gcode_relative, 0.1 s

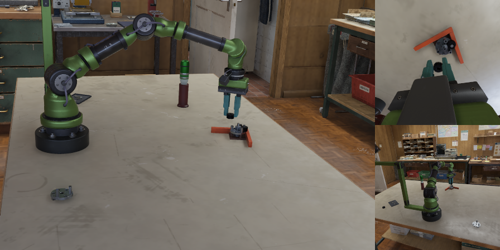R 566 -32 95, 0 0 -100, 85 -53 0, 25. Camera -49 -1558 633, 27 90 -34, 96 -27 5

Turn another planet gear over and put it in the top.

G91 G1 X3.5 Y6.8 Z0.1 A0.0 B0.0 C7.1 S0.4
